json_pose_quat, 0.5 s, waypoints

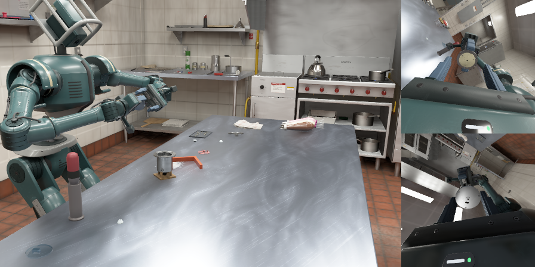R 377 -16 298, 0 100 -2, -76 -1 -65, 55. L 380 35 301, 0 -100 1, -64 0 77, 74. Base. Camera 1100 -1391 553, -31 92 -24, 95 32 1
{"right": {"position": [0.377, -0.016, 0.298], "rotation": [0.636, -0.648, 0.296, 0.295], "gripper": 0.055}, "left": {"position": [0.380, 0.035, 0.301], "rotation": [0.666, 0.664, -0.239, 0.243], "gripper": 0.074}, "base": [0.000, 0.000, 0.000]}

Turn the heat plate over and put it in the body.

{"right": {"position": [0.378, -0.003, 0.299], "rotation": [0.640, -0.644, 0.296, 0.296], "gripper": 0.049}, "left": {"rotation": [0.667, 0.663, -0.239, 0.244]}}
